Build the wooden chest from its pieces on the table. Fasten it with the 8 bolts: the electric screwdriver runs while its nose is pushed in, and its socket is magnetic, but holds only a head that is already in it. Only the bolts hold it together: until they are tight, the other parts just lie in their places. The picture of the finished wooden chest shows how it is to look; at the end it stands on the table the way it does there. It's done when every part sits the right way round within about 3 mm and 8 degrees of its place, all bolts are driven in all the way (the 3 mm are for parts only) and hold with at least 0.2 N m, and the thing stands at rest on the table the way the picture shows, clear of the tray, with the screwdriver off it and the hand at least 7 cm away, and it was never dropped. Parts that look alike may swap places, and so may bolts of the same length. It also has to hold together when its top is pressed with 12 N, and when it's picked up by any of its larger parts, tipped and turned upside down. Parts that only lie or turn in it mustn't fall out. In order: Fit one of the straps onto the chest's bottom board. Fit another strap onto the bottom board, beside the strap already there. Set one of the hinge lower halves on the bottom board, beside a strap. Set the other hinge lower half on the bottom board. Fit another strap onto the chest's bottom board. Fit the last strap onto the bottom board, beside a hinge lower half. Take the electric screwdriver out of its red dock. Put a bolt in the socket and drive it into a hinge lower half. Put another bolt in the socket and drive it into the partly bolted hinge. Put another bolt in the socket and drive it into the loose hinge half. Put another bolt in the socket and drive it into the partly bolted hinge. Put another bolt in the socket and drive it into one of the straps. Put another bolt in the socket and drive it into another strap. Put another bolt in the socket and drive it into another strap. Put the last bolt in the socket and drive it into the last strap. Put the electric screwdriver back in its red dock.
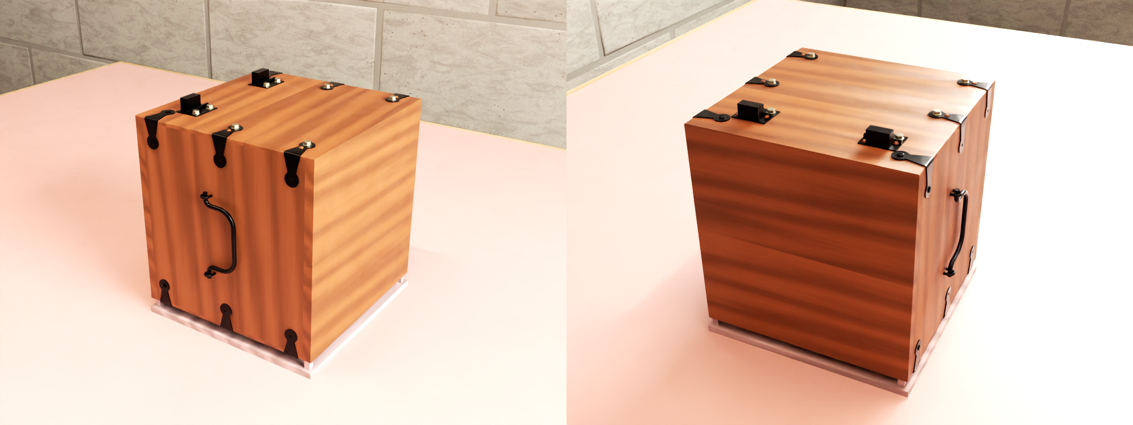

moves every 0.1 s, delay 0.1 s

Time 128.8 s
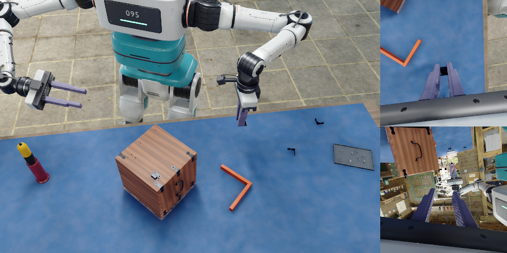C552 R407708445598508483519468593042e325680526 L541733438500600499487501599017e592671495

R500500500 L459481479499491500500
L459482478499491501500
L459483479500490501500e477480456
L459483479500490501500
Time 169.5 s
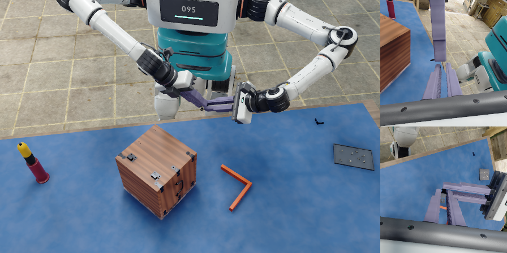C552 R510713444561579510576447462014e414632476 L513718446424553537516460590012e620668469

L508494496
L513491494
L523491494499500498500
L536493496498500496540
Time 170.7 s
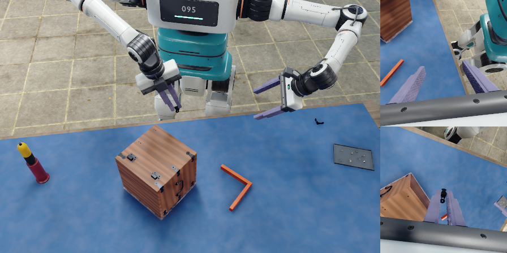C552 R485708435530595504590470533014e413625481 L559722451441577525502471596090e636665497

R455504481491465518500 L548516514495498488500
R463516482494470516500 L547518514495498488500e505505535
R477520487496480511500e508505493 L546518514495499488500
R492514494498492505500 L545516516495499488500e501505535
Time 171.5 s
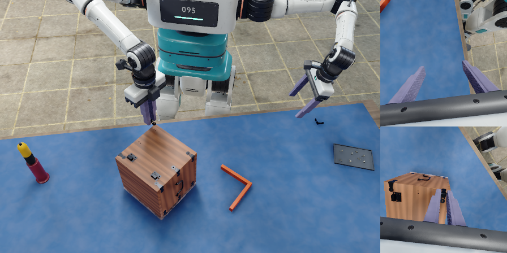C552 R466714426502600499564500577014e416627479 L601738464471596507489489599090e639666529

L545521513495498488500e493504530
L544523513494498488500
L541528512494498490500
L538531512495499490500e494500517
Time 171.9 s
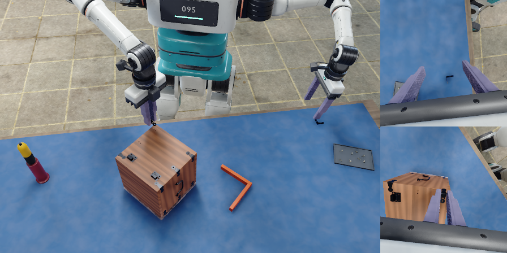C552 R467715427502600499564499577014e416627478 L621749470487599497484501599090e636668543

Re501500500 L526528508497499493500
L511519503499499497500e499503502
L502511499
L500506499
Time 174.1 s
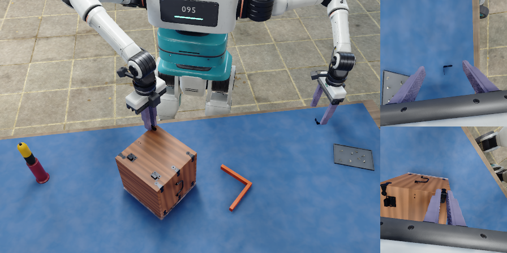C552 R466722427502600499564499577014e416630477 L630761472496600494483505598090e634668547

R501500499
hold
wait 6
R499501500
hold
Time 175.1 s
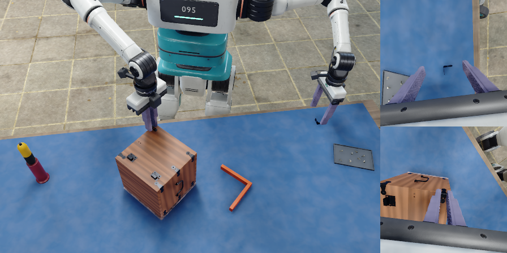C552 R467722426502600499564499577014e417630476 L630761472496600494483505598090e634668547

R500502500
hold
R500502500
R500502500
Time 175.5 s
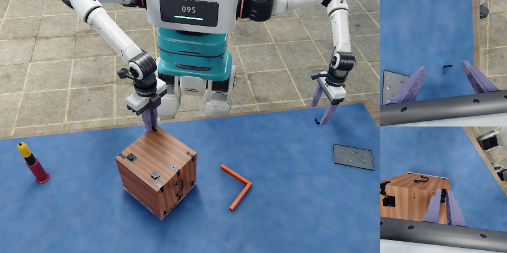C552 R467723426502600499564499577014e417630476 L630761472496600494483505598090e634668547

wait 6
R500501500500500500514
R500501500500500500509
hold
hold
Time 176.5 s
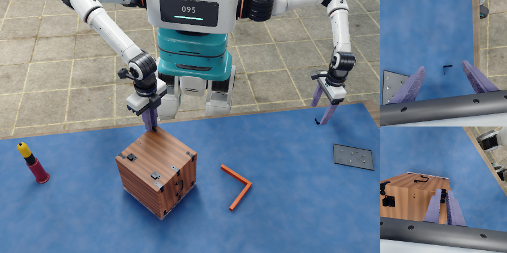C552 R467723426503600499564499577014e417630476 L630761472496600494483505598090e634668547

hold
hold
hold
hold
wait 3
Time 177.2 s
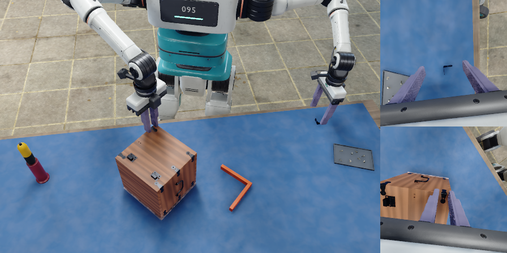C552 R467723426502600499564499577023e417630476 L630761472496600494483505598090e634668547

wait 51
L501501500500500500460
R501497501 L506503500500501500460
R501492501 L512508500500501500460
R500484500 L520516501500502500500
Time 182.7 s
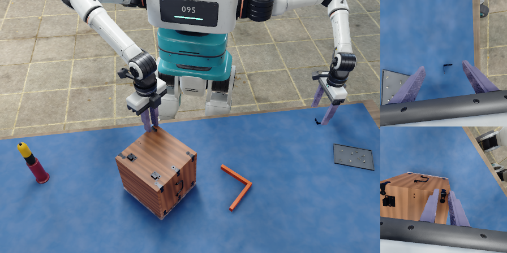C552 R467722426502600499564499577023e417630476 L631762472495600494484505599090e634668547

R500480500 L523521502499502499460
R500482500 L515520501499501499460
R500485500 L506516499500500500466e502505494
R499490500e501495502 L501512498500500500500
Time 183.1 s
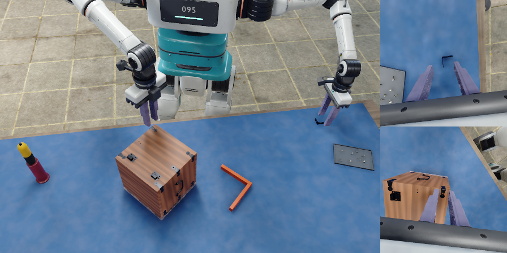C552 R467714427502600499564499577023e416627478 L639770473496600493486506599050e635669544

R499495500 L500510499e501503496
R500498499 L501508499
L500506500
R500499500 L500504500
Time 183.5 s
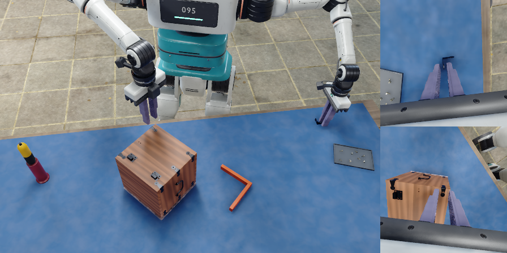C552 R467712426503600499564499577023e416626479 L639774472496600493486506599016e636670542

hold
hold
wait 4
L500500500500500500484
hold
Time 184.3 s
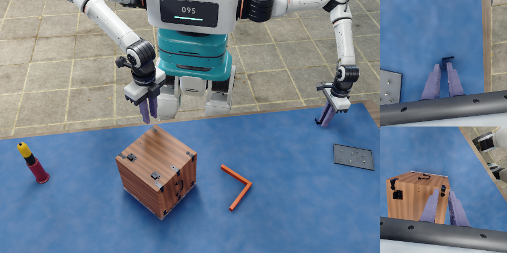C552 R467712426503600499564499577023e416626479 L639775472496600493486506599016e636670541

hold
hold
hold
hold
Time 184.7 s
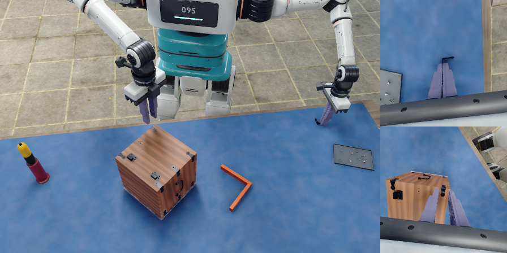C552 R467712426503600499564499577023e416626479 L639775472496600493486506599000e636670541

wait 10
R500500500500499500503
R503499501501495499500 L500498500
R507497502502490498500 L500495500
R515493505502478495500 L496486500501500501500
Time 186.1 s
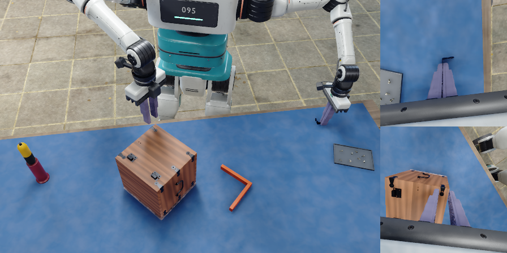C552 R468712427503600500559498581025e416626479 L639774472496600493486506599000e636670541

R524490510502466492500e496507496 L490476499501501503500
R527489512501461490500 L478472496502502506500e499499503
R528489512501459489500 L465474493504502509500
R528490512500458488500 L457477491505503511500
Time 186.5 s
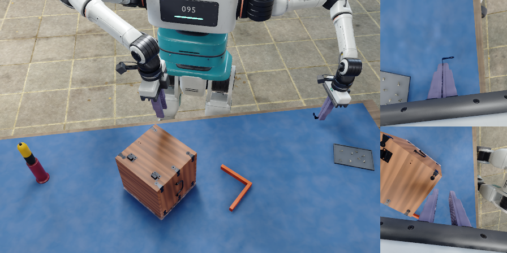C552 R478707431514599507511492599026e415630477 L632764471489599496488503599000e635669543

R529491512498458486500 L454479491505503512500e504502484
R529491512496459485500 L453481492505503512500
R530491512495460485500 L452481492505503512500
R530494512493460485500e504516492 L452482491505503513500e504502478
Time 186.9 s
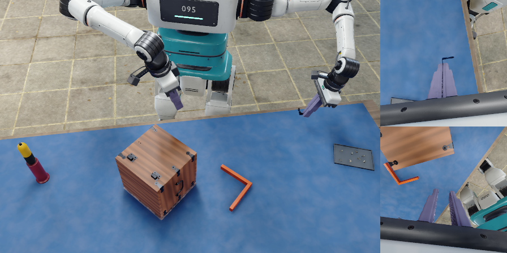C552 R490703436527595516448500586026e414637474 L611754467472596504493494600000e637669537

R531497512492461484500 L453482490505503513500
R531505513492466485500 L452482490505503513500
R528513512493473487500 L450482491504503513500
R520514509496484492500 L450483490504503513500
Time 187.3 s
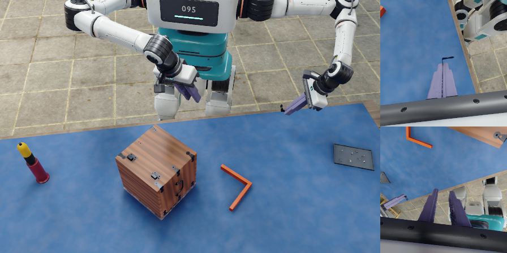C552 R504704442537590523414524544026e416645470 L590746463455588513499485599000e639669526

R510510505 L451484489504502513500
R503507502 L452484490504502513500
R501504501 L451483491504502514500
R500502501 L451483491504502514500
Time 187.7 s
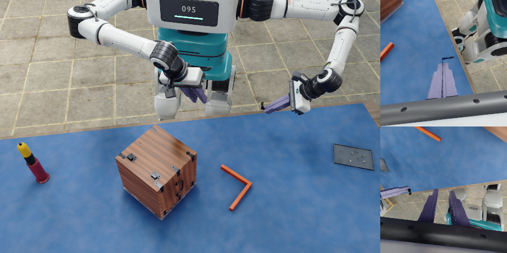C552 R508708444539589525411529536026e418650468 L568738459439577521507479598000e639668513

R500501500 L452484491504502513500
L452484490503502513500
R500500500 L451484489503502514500
L451484489503502514500e486495463
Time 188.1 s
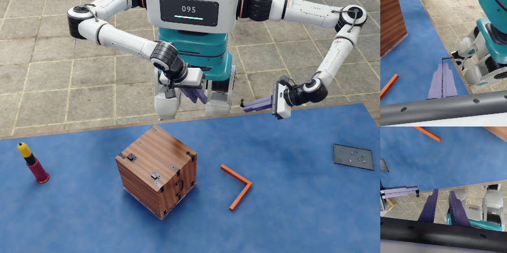C552 R508708444539589525411529536026e418650468 L546730455426562527515476596000e636666497

L452483489503502514500
L453485489503501513500
L454487490503501513500e480505467
L459488491503501512500
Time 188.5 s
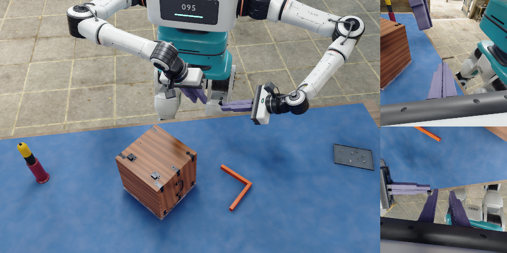C552 R508708444539589525411529536026e418650468 L525723450416544533523474594000e629666481

L467490492502500510500
L477493494501500507500
L486495496501500504500
L494497498
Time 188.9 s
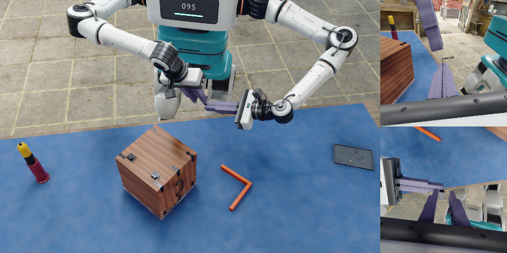C552 R508708444539589525411529536026e418649468 L512719447412532536528474592000e622669471

L498499499500499501500
Le500497499
hold
hold
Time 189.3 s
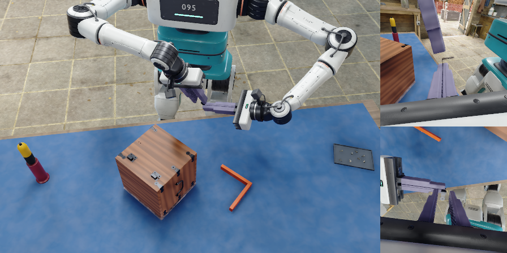C552 R508708444539589525411529536026e418649468 L511719446411530535528474593000e621669469

hold
hold
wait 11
R501501501
R502503502
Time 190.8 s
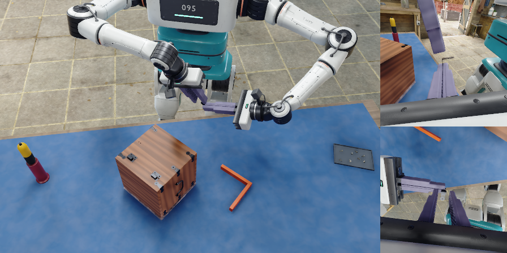C552 R508708444539589525411529536026e418650468 L511719446411530535528474593000e621669469

R503507503
R504509503
R504508502
R503505501
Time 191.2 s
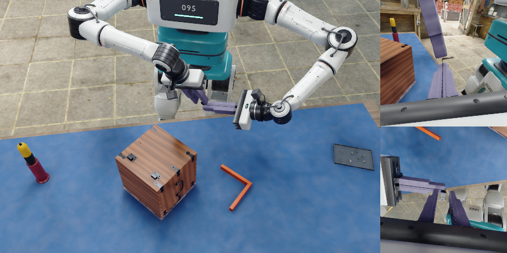C552 R509711445539589525412529536026e418651468 L511719446411530535528474593000e621669469

R502503501
hold
hold
hold
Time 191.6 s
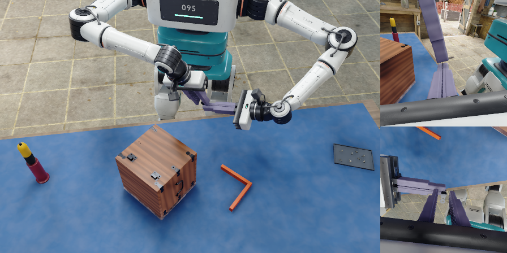C552 R510712445539589525411529536026e419652468 L511719446411530535528474593000e621669469

R500500500
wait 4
R500501500
hold
R500501501
hold
R500500500
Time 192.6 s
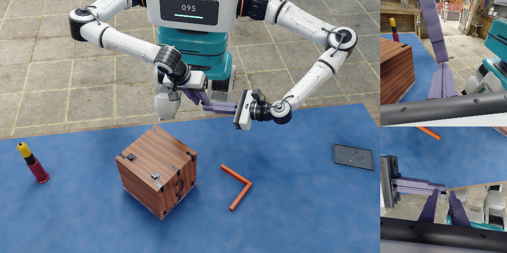C552 R510713446539589525411529536026e418652468 L511719446411530535528474593000e621669469

hold
hold
R500500500500500500494
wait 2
R500500500500500500494
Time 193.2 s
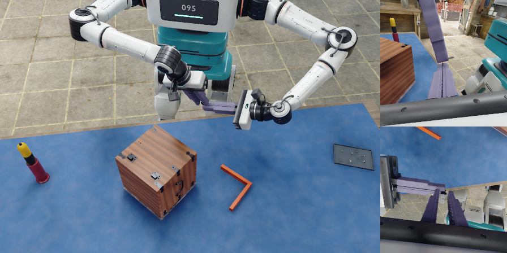C552 R510713445539589525411529536020e418652468 L511719446411530535528474593000e621669469

hold
R500500500500499500495
hold
R500500500500500500500
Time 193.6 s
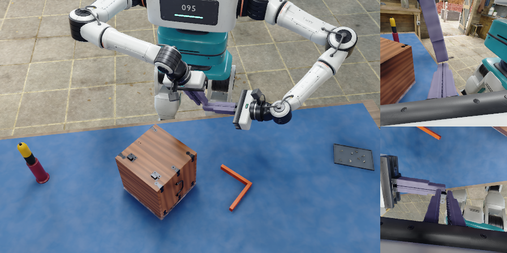C552 R510713445539589525411529536014e419652468 L511719446411530535528474593000e621669469

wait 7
L501500500500501500514
L501500500500501500512
L500500500
hold
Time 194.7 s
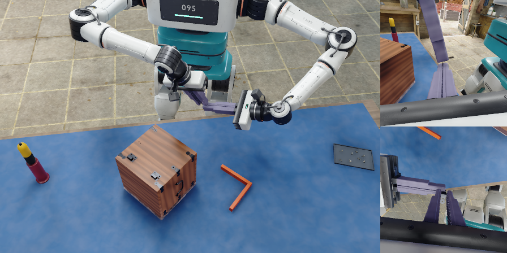C552 R510713445539589525411529536014e419652468 L511719446412530536529474592000e620669469

hold
hold
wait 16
L501500499
L504499498
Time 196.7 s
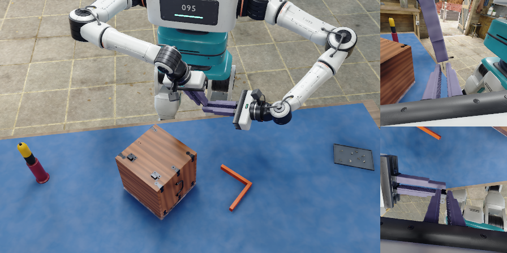C552 R510713445539589525411529536014e419652468 L511719446412530536529474592012e620669469

L507497496
L512495494
L520495493499500499500
L533496491497500498500
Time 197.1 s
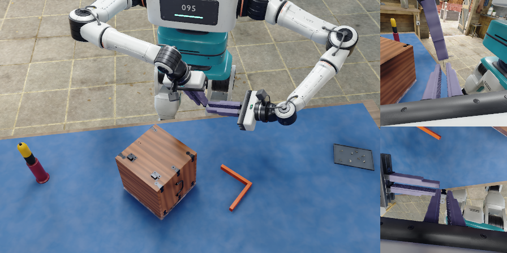C552 R510713445539589525411529536014e419652468 L515717444412531536528475592012e621668470

R495499497502505503500 L543500490494501495540
R480496490505517508500 L547505491493502493540
R465493483507529513500 L548508493492503492540
R456492478508537516500 L548509495491503491540e510492516
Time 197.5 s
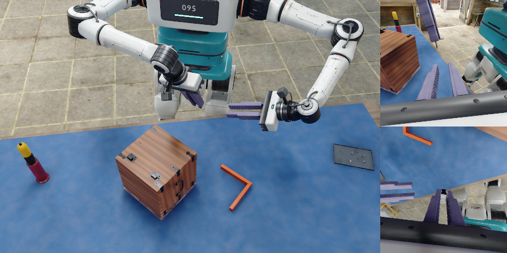C552 R504712442536590523417520553014e417650468 L534718440415541533528481594035e627666477

R452491476508541517500 L549510495490503490540
R452492475507543517500 L550512495490504490540
R453494475506543516500 L551513495490504490536
R453494475504544515500e499479511 L551512496490504489500
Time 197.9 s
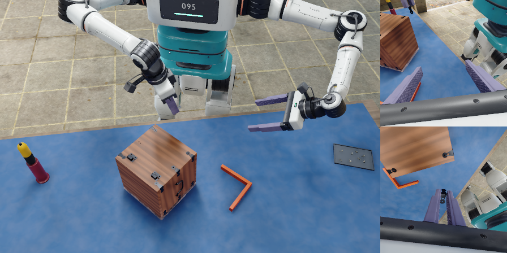C552 R483708432524596514464495593014e412640473 L556723438423557530530491595113e631664485

R453495475502544515500 L550512497491505489500e506499513
R454497475500545514500 L550513496491505489500
R458504475498543512500 L549515495491505489500
R464517476497538510500 L549516496491505488500
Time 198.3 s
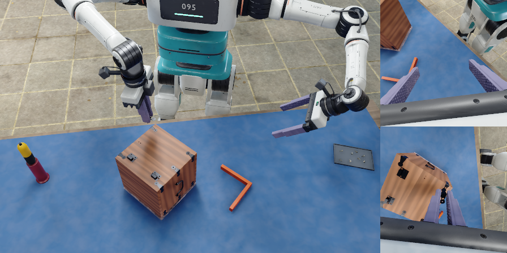C552 R463706421510599505533492594014e412631476 L579729437436573525536500593120e634663491

R474522480497529508500 L550515496491506488500
R488518489498515504500 L550515496491506488500
R498510496 L550514496492506488500
R502506499 L551514496492506488500
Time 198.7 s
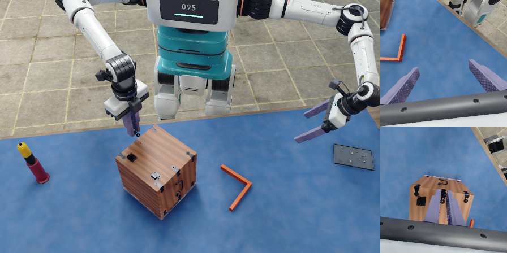C552 R454714414502600500564499577014e413632475 L601736435452586519544506590120e635664495

R502504499 L551515497492506488500
R501502500500500500500 L550517497492506488500
L550518496492506488500
L550518496493506488500
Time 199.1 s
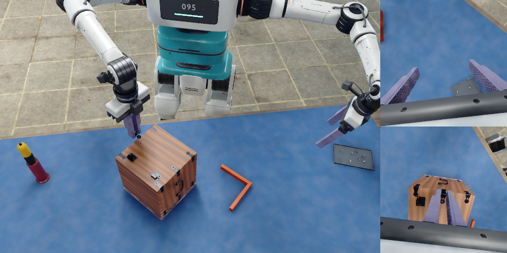C552 R455716414502600499564499577014e414633475 L624743434469594511554508584120e636664498

L549519497494506487500
L547520497494506487500
L546523497494506488500
L543527497494506489500
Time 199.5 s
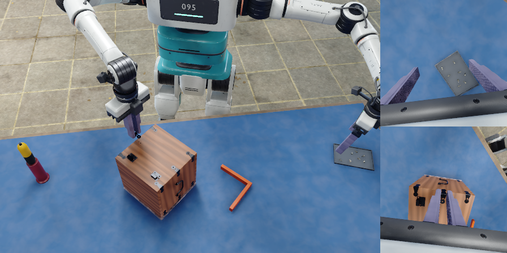C552 R455716414502600499564499577014e414633475 L645752433487599504562505578120e637664499

L534527497495504491500
L517521498497502495500
L504513498
L499507499500500499500
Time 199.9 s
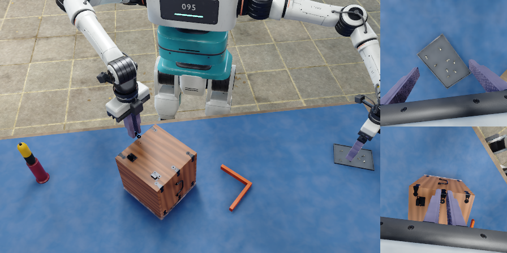C552 R455715414502600499564499577014e414633475 L657763432497600499567502574120e636666497

L499504500
hold
hold
hold
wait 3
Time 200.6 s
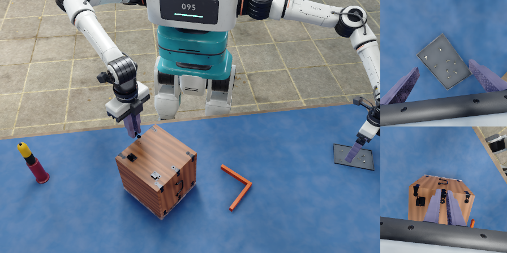C552 R455716414502600499564499577014e414633475 L657764432498600499567502574120e636666496

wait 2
R500502499
R500504499
R499509500
R499513500
R500512499
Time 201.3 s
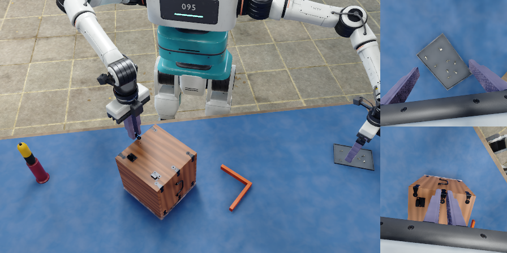C552 R455718414502600500564499577014e414634474 L657764432498600499567502574120e636666496

R501510499
R501507499
R501504499
hold
